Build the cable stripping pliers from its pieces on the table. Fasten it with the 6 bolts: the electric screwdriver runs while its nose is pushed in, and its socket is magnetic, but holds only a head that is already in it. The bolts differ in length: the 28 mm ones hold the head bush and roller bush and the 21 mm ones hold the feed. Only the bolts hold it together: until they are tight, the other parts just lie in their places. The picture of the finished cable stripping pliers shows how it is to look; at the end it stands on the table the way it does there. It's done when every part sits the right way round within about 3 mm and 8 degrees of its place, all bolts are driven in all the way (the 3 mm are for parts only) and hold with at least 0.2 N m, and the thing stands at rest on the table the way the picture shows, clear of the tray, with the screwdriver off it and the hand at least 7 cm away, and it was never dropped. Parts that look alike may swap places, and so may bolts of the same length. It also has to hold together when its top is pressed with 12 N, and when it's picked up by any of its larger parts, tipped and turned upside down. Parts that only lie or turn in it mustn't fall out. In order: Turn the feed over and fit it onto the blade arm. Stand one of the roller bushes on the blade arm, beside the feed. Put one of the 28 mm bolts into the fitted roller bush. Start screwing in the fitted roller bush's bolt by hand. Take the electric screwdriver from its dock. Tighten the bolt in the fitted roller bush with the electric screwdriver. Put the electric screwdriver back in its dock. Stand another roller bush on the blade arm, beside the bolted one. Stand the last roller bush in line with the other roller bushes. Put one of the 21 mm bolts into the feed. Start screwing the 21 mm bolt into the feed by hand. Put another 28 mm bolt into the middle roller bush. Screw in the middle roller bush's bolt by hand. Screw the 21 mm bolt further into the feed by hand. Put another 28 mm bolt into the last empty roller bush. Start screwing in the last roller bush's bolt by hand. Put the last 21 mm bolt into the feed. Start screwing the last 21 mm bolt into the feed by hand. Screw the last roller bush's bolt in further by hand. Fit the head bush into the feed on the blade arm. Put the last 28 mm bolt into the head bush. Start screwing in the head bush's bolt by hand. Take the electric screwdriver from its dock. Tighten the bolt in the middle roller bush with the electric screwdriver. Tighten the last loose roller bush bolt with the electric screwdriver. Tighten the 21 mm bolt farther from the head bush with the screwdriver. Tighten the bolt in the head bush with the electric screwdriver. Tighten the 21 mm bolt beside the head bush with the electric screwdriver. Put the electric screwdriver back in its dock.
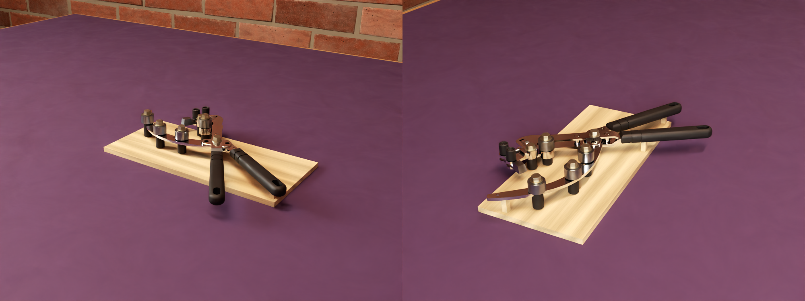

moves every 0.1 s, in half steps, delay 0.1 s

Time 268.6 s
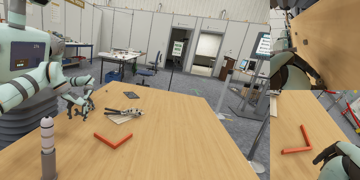C518 R453585388498600501600502495029t513511605i512568606m505536562e397561325 L447613471565571474537499593006t513474605i513447606m506463562e364593531

Lt500495498i501506498m500500498
Lm500500497
Lt500492498i501507498
Lm500500497
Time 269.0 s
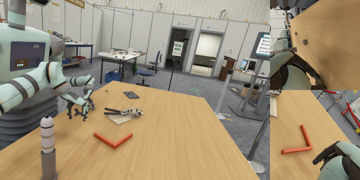C518 R453585388498600501600502495029t513511605i512568606m505536562e397561325 L447613471565571474537499593005t513473605i513448605m506463560e364593531

Lm500500497
hold
Lm500500498
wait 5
Lm500500499
hold
hold
hold
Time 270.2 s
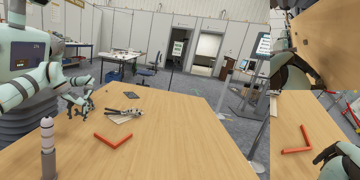C518 R453585388498600501600502495029t513511605i512568606m505536562e397561325 L447613471565571474537499593004t513473605i513448605m506463555e364593531

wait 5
L499494501
L499492501
L499488499500500503500
L499484499502500507500
L501486499508500515500t501493498
